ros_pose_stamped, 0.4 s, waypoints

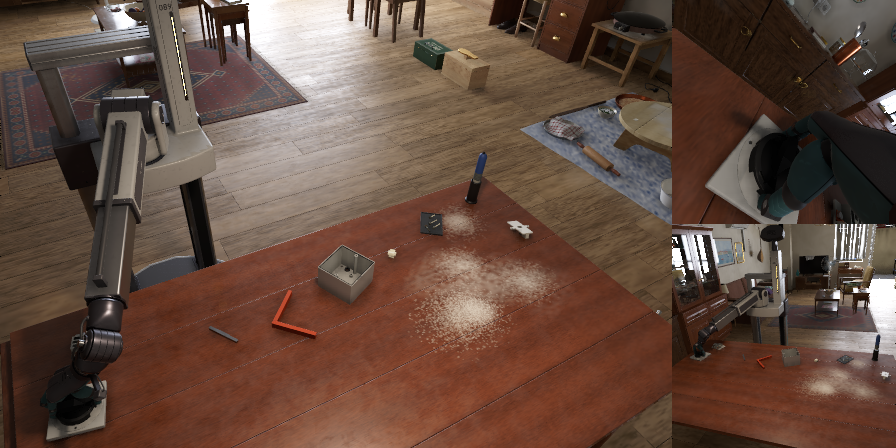R 671 -339 794, -8 2 -100, -19 -98 0, 83, tips 15 -1 123, 24 97 121, 6 96 123, -7 29 64, -17 31 57. Base. Camera 1477 -110 1919, -65 38 -66, 48 88 3
pose: {position: {x: 0.6712, y: -0.3389, z: 0.7941}, orientation: {x: -0.994, y: 0.098, z: 0.042, w: 0.004}}
gripper: {position: 0.0825}
thumb: {thumb_x: 0.0151, thumb_y: -0.0008, thumb_z: 0.1226}
index: {index_x: 0.0242, index_y: 0.0970, index_z: 0.1212}
middle: {middle_x: 0.0060, middle_y: 0.0964, middle_z: 0.1227}
ring: {ring_x: -0.0075, ring_y: 0.0287, ring_z: 0.0641}
little: {little_x: -0.0168, little_y: 0.0306, little_z: 0.0569}
base: {forward: 0.0000, left: 0.0000, turn_left: 0.000}

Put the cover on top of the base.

pose: {position: {x: 0.6741, y: -0.3222, z: 0.8329}, orientation: {x: -0.995, y: 0.088, z: 0.042, w: 0.003}}
gripper: {position: 0.0676}
thumb: {thumb_x: 0.0164, thumb_y: 0.0352, thumb_z: 0.1184}
index: {index_x: 0.0222, index_y: 0.0810, index_z: 0.1240}
middle: {middle_x: 0.0059, middle_y: 0.0774, middle_z: 0.1217}
ring: {ring_x: -0.0077, ring_y: 0.0289, ring_z: 0.0626}
little: {little_x: -0.0161, little_y: 0.0306, little_z: 0.0575}
